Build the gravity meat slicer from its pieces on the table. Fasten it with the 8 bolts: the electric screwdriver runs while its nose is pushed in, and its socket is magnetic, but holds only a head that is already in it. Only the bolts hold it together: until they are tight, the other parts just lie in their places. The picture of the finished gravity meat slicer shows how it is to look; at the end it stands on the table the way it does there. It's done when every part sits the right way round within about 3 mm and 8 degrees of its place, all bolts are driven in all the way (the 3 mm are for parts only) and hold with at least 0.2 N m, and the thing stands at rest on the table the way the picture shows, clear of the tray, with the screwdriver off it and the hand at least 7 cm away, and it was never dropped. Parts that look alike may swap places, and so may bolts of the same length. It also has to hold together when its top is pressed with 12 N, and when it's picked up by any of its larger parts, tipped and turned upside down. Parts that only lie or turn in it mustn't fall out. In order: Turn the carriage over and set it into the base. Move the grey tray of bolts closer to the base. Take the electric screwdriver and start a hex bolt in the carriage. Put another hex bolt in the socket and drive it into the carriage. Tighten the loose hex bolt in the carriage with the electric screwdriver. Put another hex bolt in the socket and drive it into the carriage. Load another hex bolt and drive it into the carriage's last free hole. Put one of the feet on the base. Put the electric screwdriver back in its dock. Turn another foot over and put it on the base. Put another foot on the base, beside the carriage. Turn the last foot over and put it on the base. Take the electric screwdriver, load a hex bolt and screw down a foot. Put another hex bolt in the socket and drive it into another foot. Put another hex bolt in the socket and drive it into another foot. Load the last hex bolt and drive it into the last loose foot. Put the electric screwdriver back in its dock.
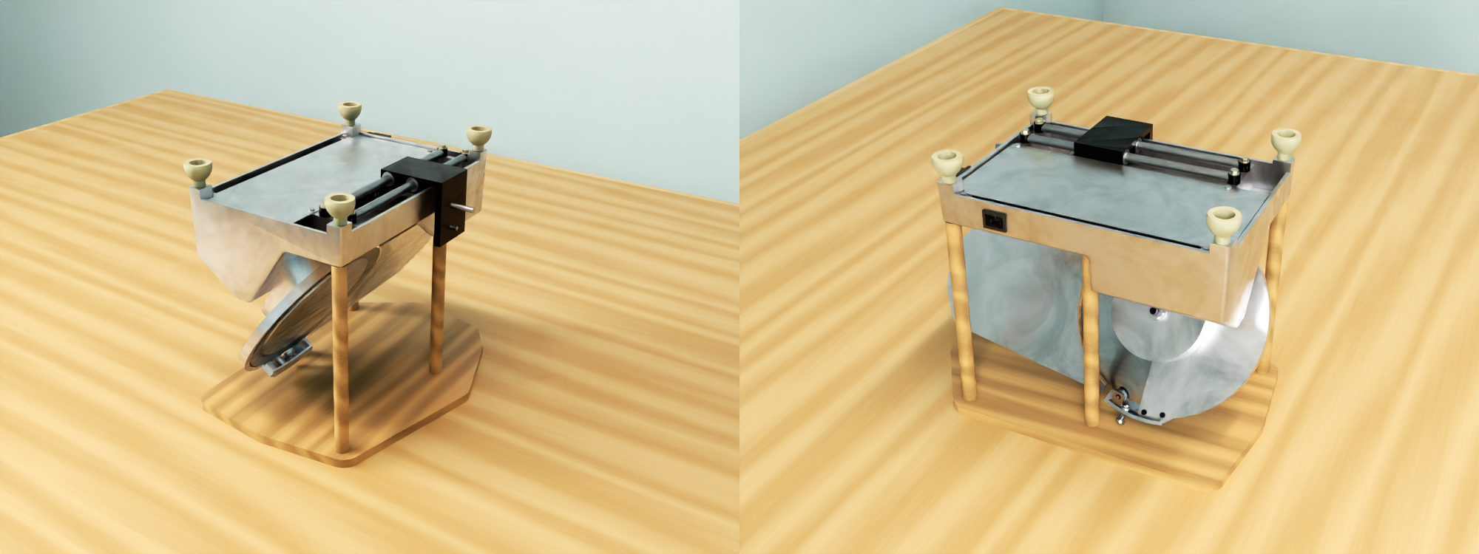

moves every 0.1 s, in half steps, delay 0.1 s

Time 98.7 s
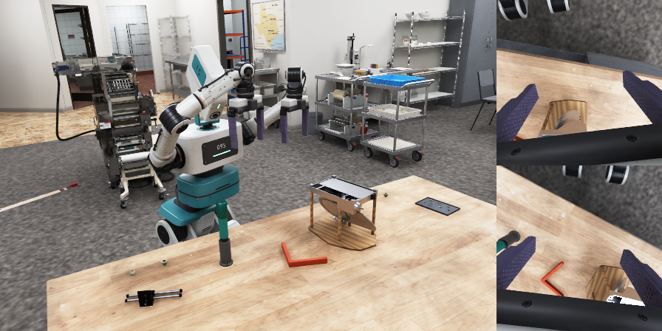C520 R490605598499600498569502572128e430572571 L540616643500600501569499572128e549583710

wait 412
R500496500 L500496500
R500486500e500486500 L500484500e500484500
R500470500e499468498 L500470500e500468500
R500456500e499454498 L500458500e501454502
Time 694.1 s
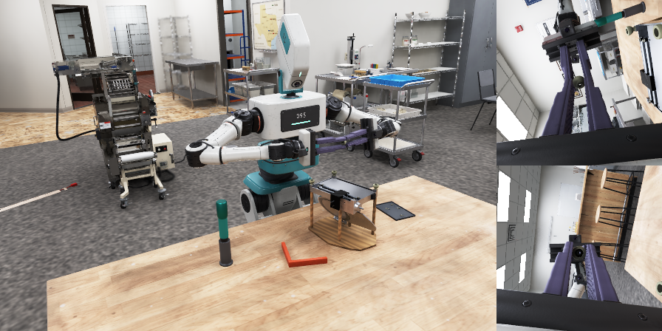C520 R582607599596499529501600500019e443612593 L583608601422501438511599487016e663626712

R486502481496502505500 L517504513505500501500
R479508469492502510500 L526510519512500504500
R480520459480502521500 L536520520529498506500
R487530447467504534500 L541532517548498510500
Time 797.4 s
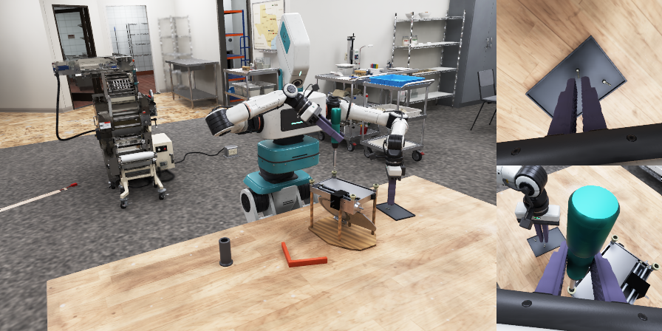C520 R581606606574564478471501404031e467580584 L638684620500600500521500598008e663614691

hold
hold
hold
hold
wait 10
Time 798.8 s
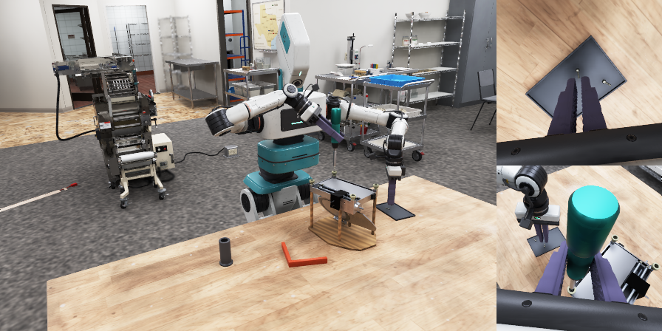C520 R581606606574564478471501404031e467580584 L638684620500600500521500598008e663614691

hold
hold
hold
hold
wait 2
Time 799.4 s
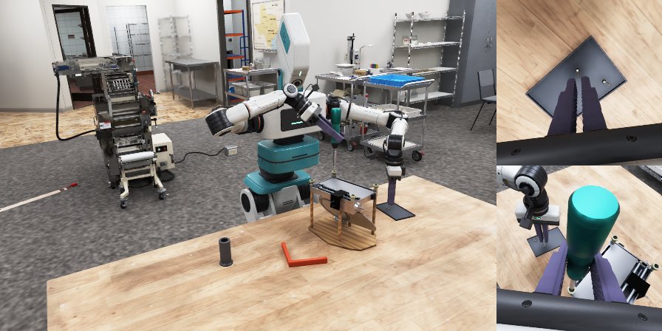C520 R581606606574564478471501404031e467580584 L638684620500600500521500598008e663614691

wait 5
R500500500
R499504498
R497506499
R497508499
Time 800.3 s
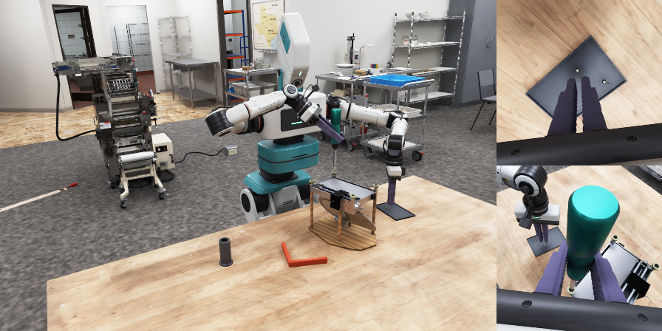C520 R581607605574564478471501404031e467580584 L638684620500600500521500598008e663614691

R498508501
R498508501
R498508501
R500508500
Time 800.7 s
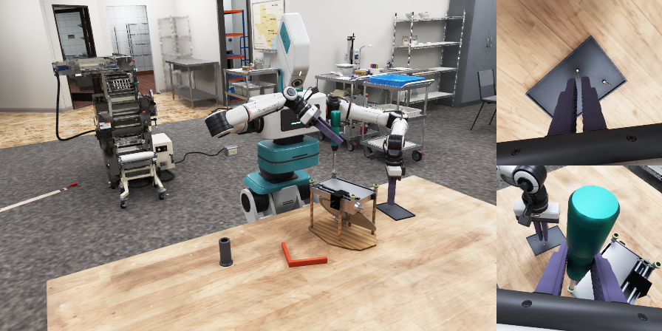C520 R581609605574564478471501404031e466581584 L638684620500600500521500598008e663614691

R500506500
R500504500
R500504500
R501504502
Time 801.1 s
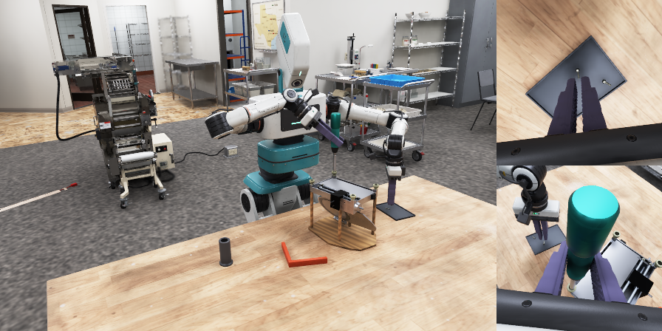C520 R581611605574564478471501404031e466582584 L638684620500600500521500598008e663614691

R499504503
R498504504
R498502504
R498502504
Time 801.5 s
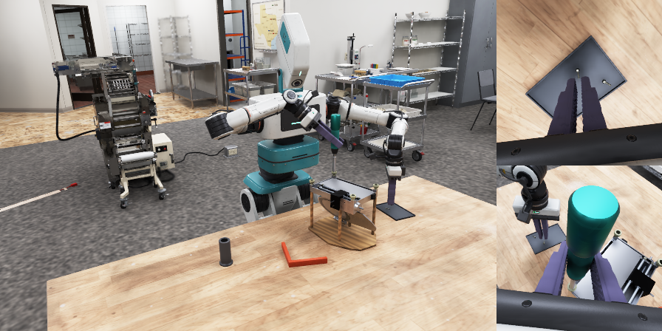C520 R581612606574564478471501404031e467583583 L638684620500600500521500598008e663614691

R499504503
R500504500
R500504500
R498504501
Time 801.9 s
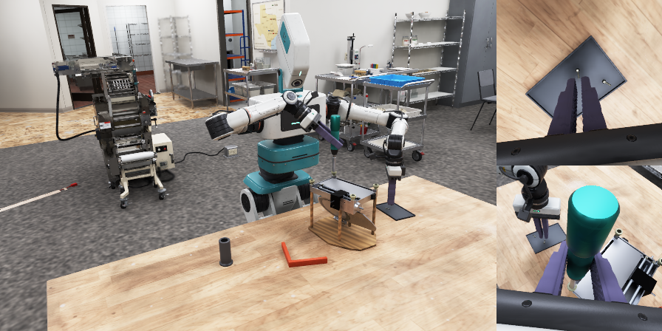C520 R581613606574564478471501404031e467584583 L638684620500600500521500598008e663614691

R498506501
hold
R500498500
hold
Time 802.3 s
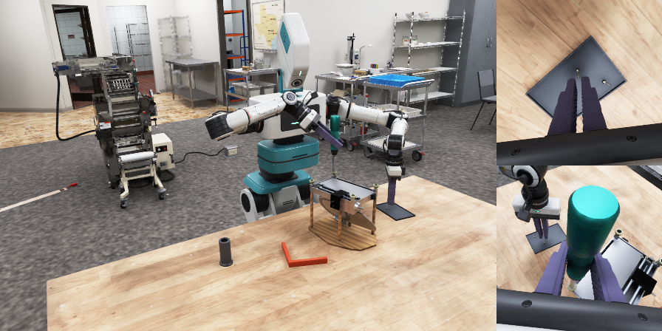C520 R581613606574564478471500404031e466584583 L638684620500600500521500598008e663614691

hold
hold
hold
hold
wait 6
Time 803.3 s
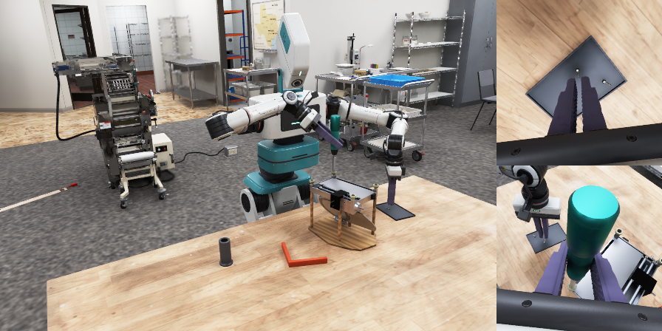C520 R581613606574564478471501404031e467584583 L638684620500600500521500598008e663614691

hold
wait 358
R500496500
R502496499
R502494496
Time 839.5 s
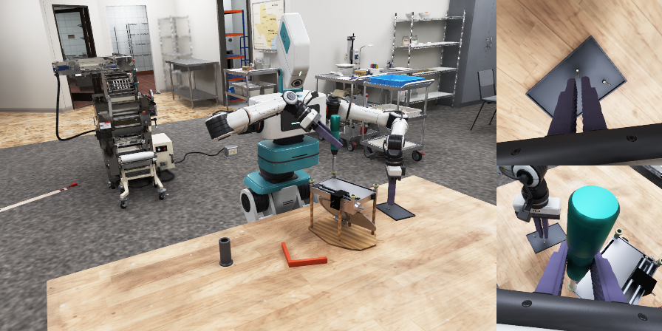C520 R581613606574564478471501404031e467584583 L638684620500600500521500598008e663614691

hold
hold
R500500500
R500504500
R501506502
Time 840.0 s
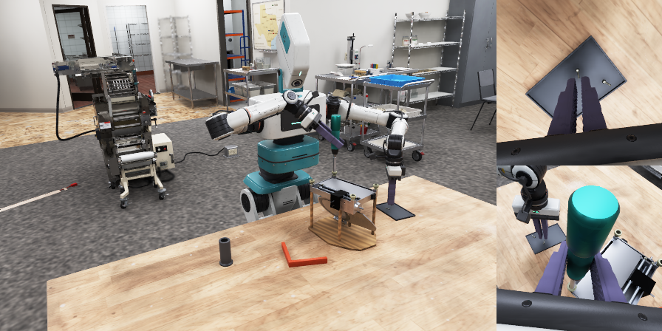C520 R581612605574564478471501404031e467584583 L638684620500600500521500598008e663614691

R501506502
hold
R500498500500500500500
hold
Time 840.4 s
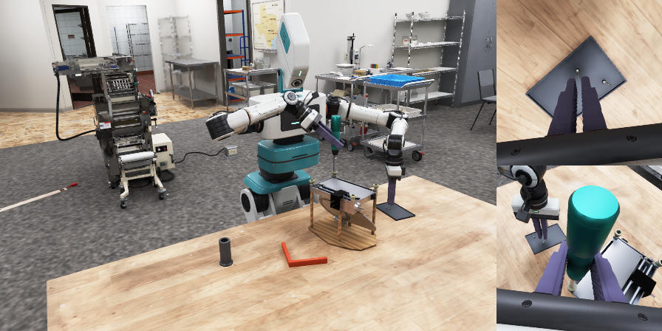C520 R581613606574564478471500404031e467584583 L638684620500600500521500598008e663614691

hold
hold
hold
hold
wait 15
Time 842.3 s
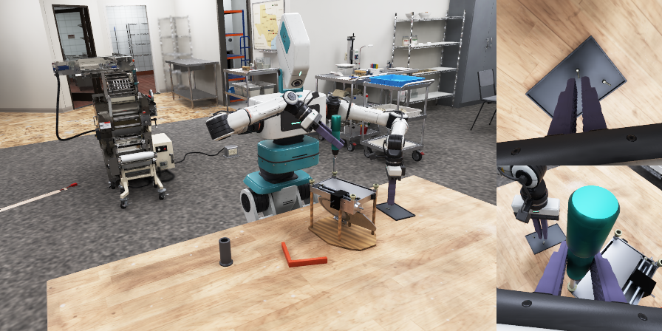C520 R581613605574564478471500404031e467584583 L638684620500600500521500598008e663614691

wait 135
R498498501
R497498502
hold
R501498497
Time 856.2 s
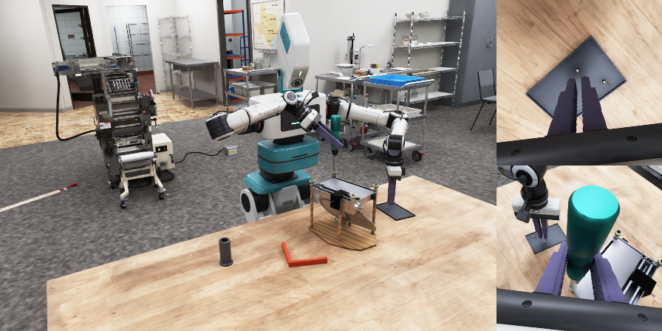C520 R581613606574564478471500404031e467584583 L638684620500600500521500598008e663614691

R503500498
R502500503
R498500504
R495502499
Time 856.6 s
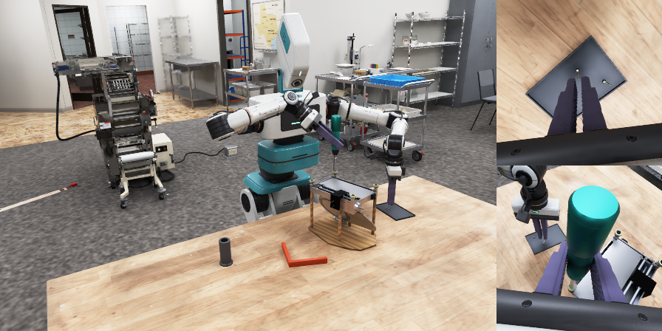C520 R581613606574564478471500404031e467584583 L638684620500600500521500598008e663614691

R498502497
R503502501
hold
R497502502
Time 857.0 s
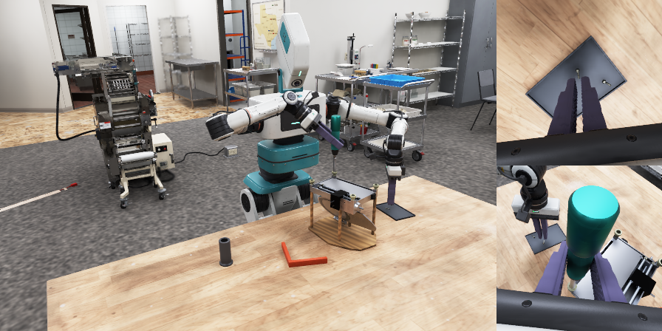C520 R581613606574564478471500404031e467584583 L638684620500600500521500598008e663614691

R496502500
R499500498
R502500499
hold
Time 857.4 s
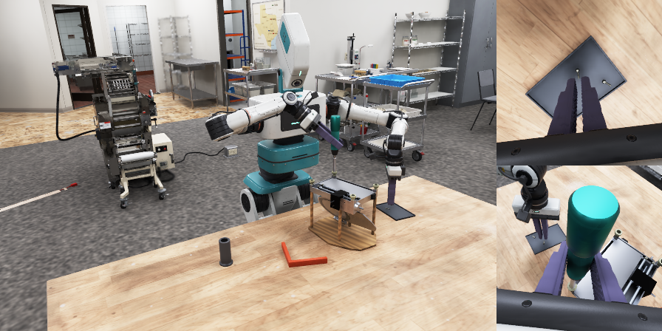C520 R581613606574564478471501404031e466584583 L638684620500600500521500598008e663614691

hold
hold
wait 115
R502504499
R502508499
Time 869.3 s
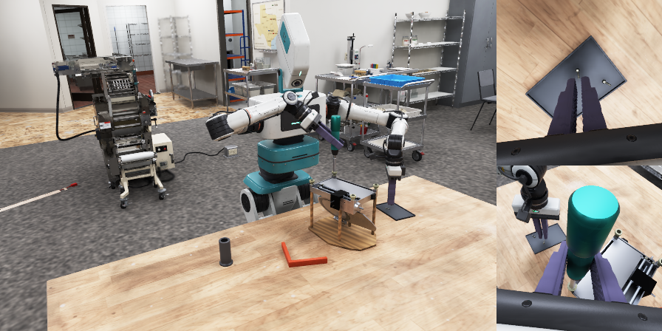C520 R581613606574564478471500404031e467584583 L638684620500600500521500598008e663614691

hold
R502508499
R502508499
R502508499
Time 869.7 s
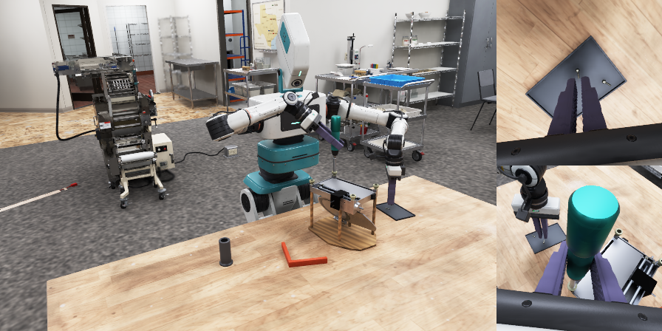C520 R581614606574564478471500404031e467584583 L638684620500600500521500598008e663614691

R502508499
hold
hold
hold
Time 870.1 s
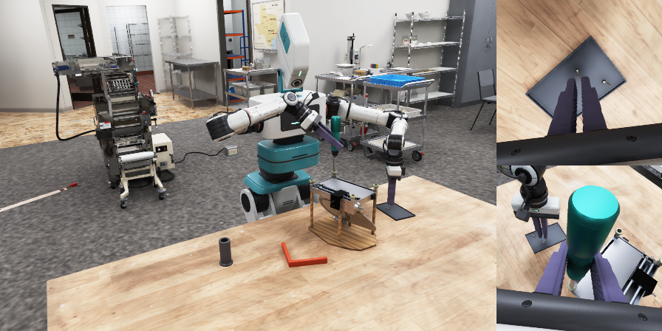C520 R581614606573564478471500404031e467585583 L638684620500600500521500598008e663614691

Re511538491
R502508499
R501510497 L500506500
L500512500
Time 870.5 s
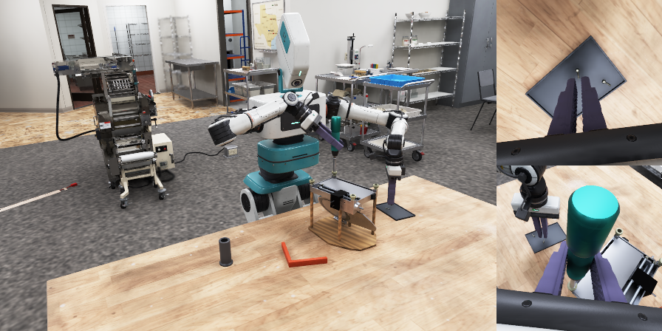C520 R581614606573564478471500404031e469589582 L638684620500600500521500598008e663613691

R502508499 L502518499
L502524499
R502510499 L499524498
L499520498500498500500
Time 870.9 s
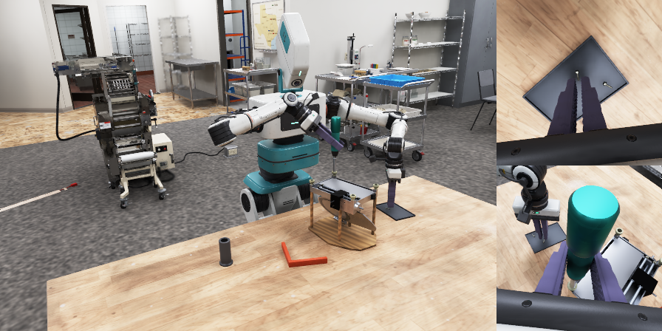C520 R581614606574564478471500404031e469589582 L638688620500600500522500598008e663615691

L502514499
L502510499
L500506500
hold
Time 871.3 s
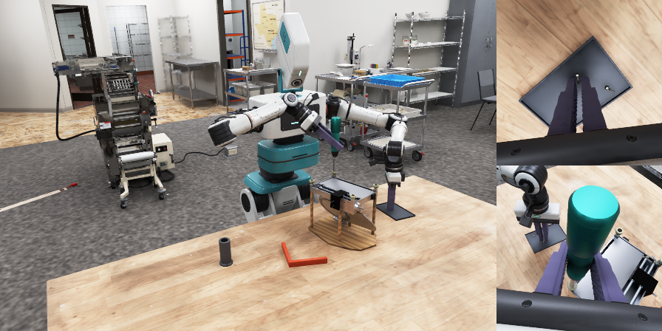C520 R581615606574564478471500404031e469589582 L638691620500600500521500598008e662616691

L500502500500500500492
hold
hold
R502510499
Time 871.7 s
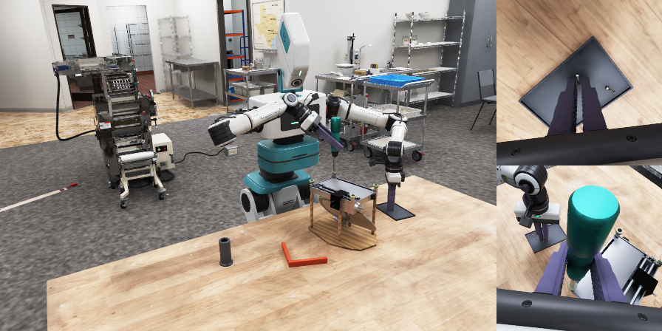C520 R581615606574564478471500404031e469589582 L638691620500600500521499598002e662616691

hold
hold
hold
hold
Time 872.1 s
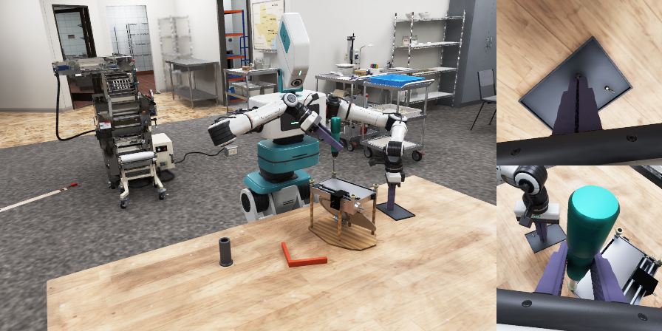C520 R581615606574564478471500404031e469589582 L638691620500600500521500598001e662616691

R501510497
hold
hold
hold
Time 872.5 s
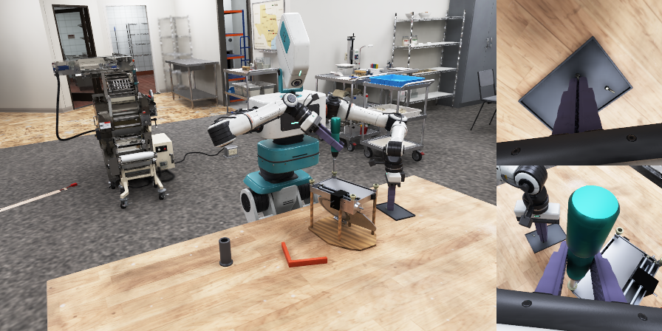C520 R581615606574564478471500404031e468590582 L638691620500600500521500598001e662616691

hold
hold
hold
R503510498
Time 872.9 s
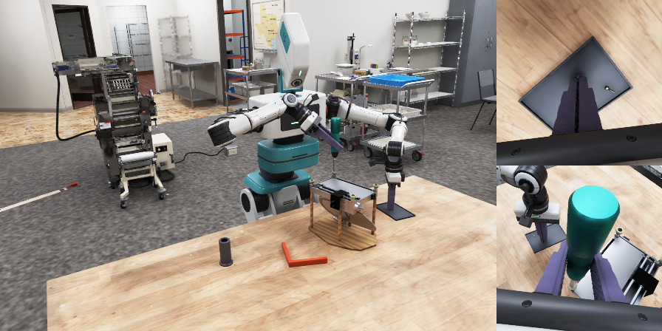C520 R581615606574564478471500404031e468590582 L638691620500600500521500598001e662616691

hold
hold
hold
hold
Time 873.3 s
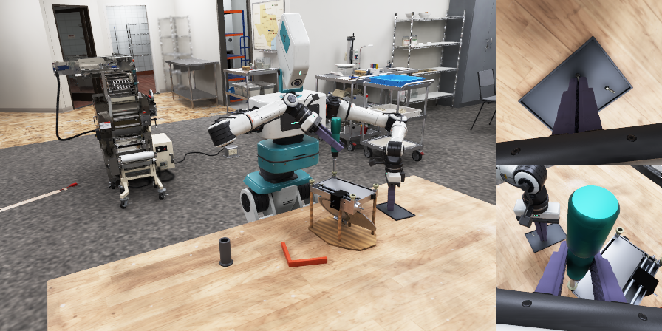C520 R581615606573564478471500404031e469590582 L638691620500600500521500598001e662616691

hold
hold
hold
hold
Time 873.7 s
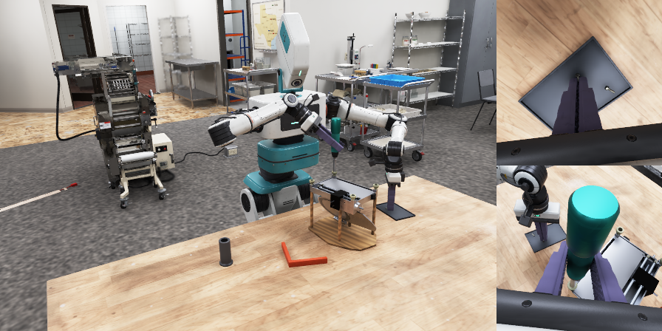C520 R581615606573564478471500404031e469590582 L638691620500600500521500598001e662616691

R502510499
hold
hold
hold
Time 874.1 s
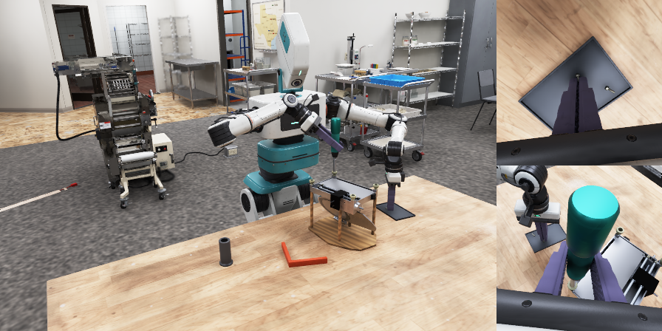C520 R581615606574564478471500404031e469590582 L638691620500600500521500598001e662616691

hold
hold
hold
hold
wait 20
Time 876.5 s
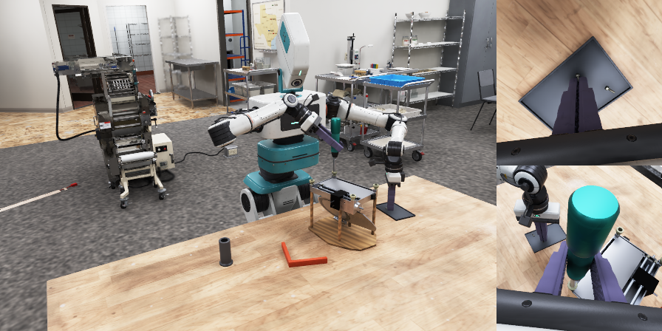C520 R581615606574564478471500404031e469590582 L638691620500600500521500598001e662616691

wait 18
R502508499
R502506499 L500498500
R502502499 L500488500
R502496499 L502472499
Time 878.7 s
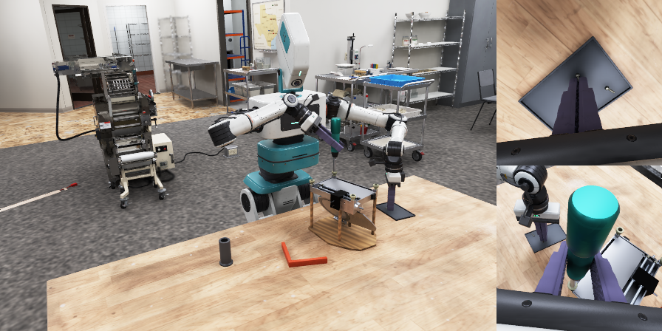C520 R581615606574564478471500404031e469590582 L638691620500600500521500598001e662616691

R502490499 L498458497498498504500
R501480497 L490444492494494513500
R503466498 L480436486488486523500
R509454499499500498500 L467432480481476537500
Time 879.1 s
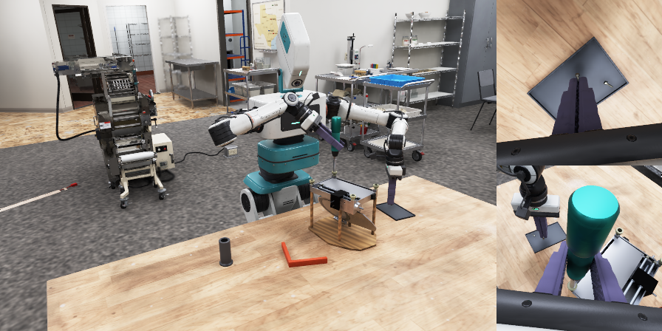C520 R581614605573565479471501404031e469589582 L637682619496600498519503598001e664613693

R522458498 L457436475476470552500
R543464497 L450436472476466564500
R561468496 L451432469477466570500
R577474493e571476501 L452428468481468572500
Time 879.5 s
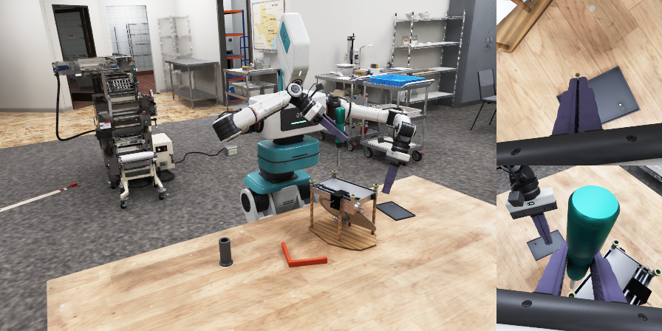C520 R587605605574564479471501404031e475584582 L628668614463590478493521598001e666613703

R586478492 L452428468483470576500
R589482493 L455430471487474578500
R585486493 L461432474489478574500
R572488496498500497500 L467436476490484569500
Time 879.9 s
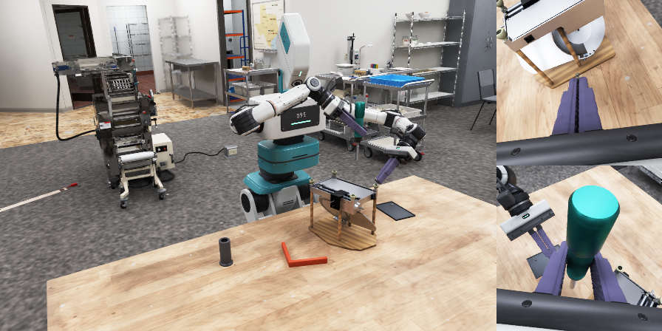C520 R605600603573565478471501404031e492580583 L618652608429555456459518589001e665618713

R553492496 L472446482493490558500e489532505
R531498497 L481464488496494540500
R513504499 L489480493498498524500
R504504500 L493492497
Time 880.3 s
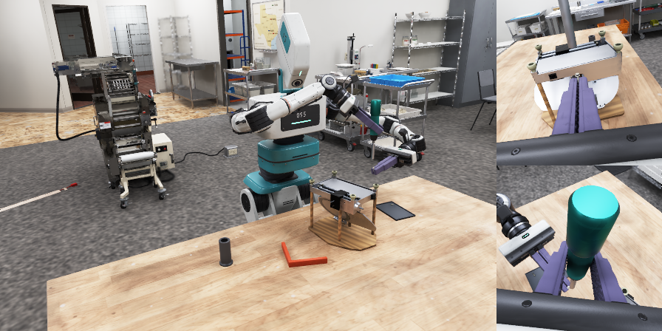C520 R617599602574564478471500404031e503578585 L612641603418520447446502584001e663625715

hold
R498500501
hold
hold
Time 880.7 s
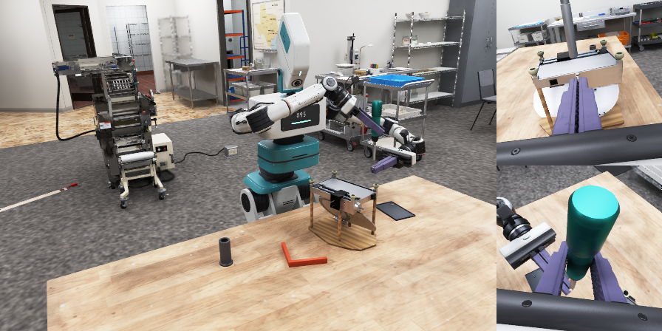C520 R618600602574564478471500404031e503579585 L612640603417516447446500584001e663626714

hold
hold
hold
hold
hold
R500498500
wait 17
R498502501
R498508501
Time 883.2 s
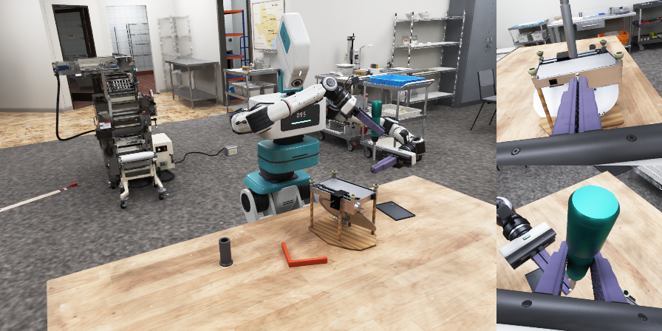C520 R618600602574564478471500404031e503579585 L612640603417516447447500584001e663626714

R498514501
R498516501
R498516501
R500514500
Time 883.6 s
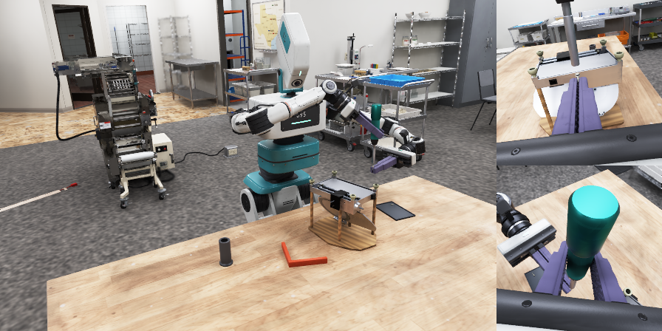C520 R618603602574564478471500404031e503581584 L612640603417516447447500584001e663626714

R500510500 L500498500
R500510500
R500510500
R501510502
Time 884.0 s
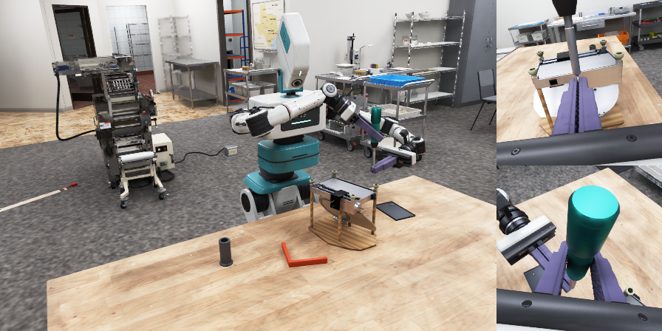C520 R618607602574564478471500404031e502582584 L612640603417516447447500584001e663626714

R499510503
R498512501
hold
hold
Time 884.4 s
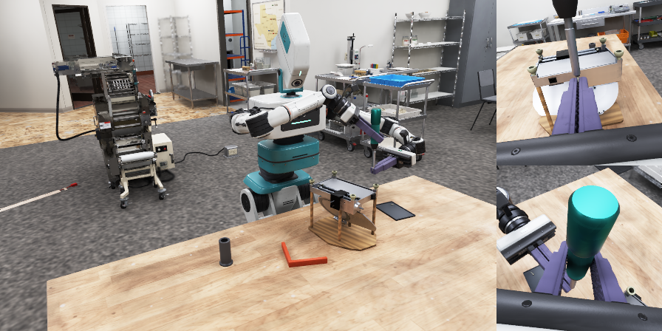C520 R618608602574563478471500404031e502583584 L612640603417517447447500585001e663626714

hold
R500506500
R500504500
R500502500
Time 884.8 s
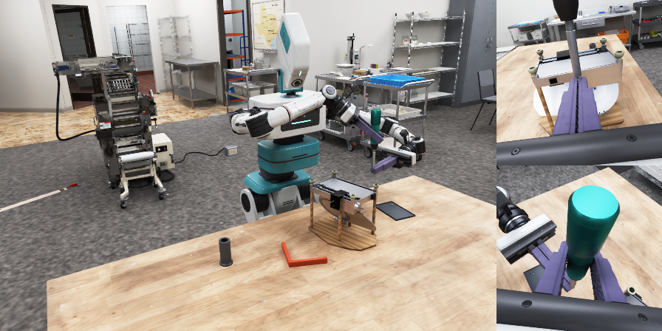C520 R618608602574563478471500404031e502584584 L612640603417517447446500584001e663626714

R500498500
R500496500
hold
R501498502
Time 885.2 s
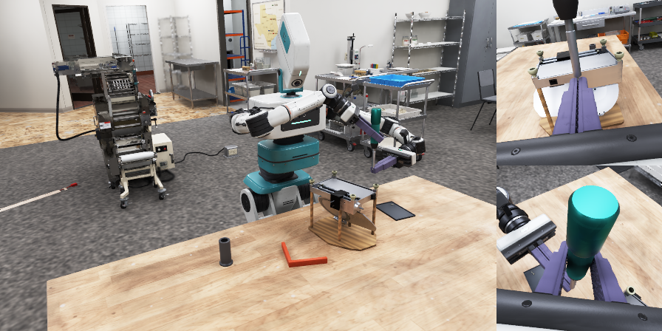C520 R618607602574564478471500404031e502583584 L612640603417516447447500584001e663626714

hold
hold
R500500500
hold
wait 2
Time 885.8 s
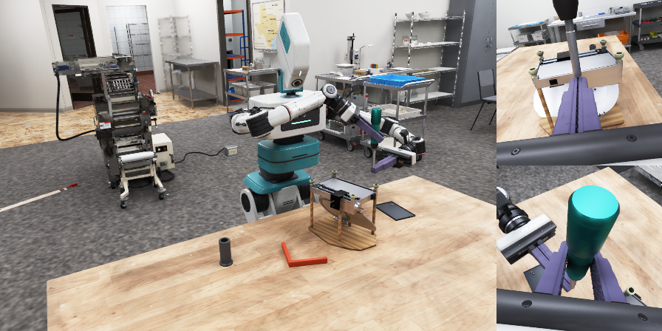C520 R618607603574564478471500404031e503583584 L612640603417516447447500584001e663626714

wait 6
L500500500500500500514
L500500500500500500508
hold
hold
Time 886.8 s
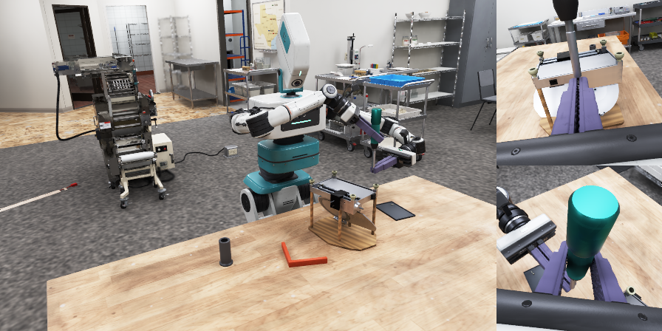C520 R618607602574564478471500404031e503583584 L612640603417516447446500584013e663626714

hold
hold
R498496501
R498486501
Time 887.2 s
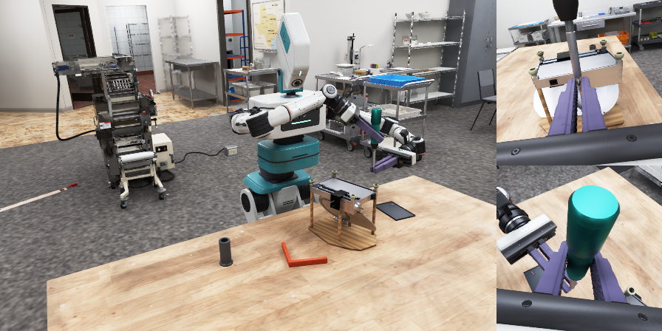C520 R618607603574564478471500404031e503583584 L612640603417516447447500584007e663626714

R498474501
R498468501
R500470500
R500478500
